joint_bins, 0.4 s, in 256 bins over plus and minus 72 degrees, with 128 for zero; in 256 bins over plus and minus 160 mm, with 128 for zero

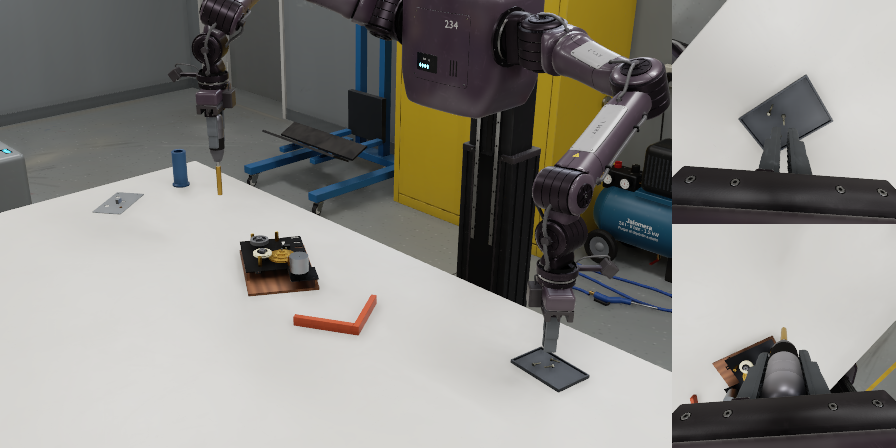R joints 119 39 -125 83 -77 23 1, 553 -279 256, 0 0 -100, -78 -62 0, 35. L joints 79 73 -103 72 -66 4 44, 436 545 55, 0 0 -100, 72 70 -1, 7. Torso joints 739. Base. Camera 1560 1256 842, -61 -69 -40, -75 67 -1

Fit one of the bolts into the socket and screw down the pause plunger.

128 128 128 128 128 128 128 0 125 127 130 127 130 128 141 20 128 128 128 128
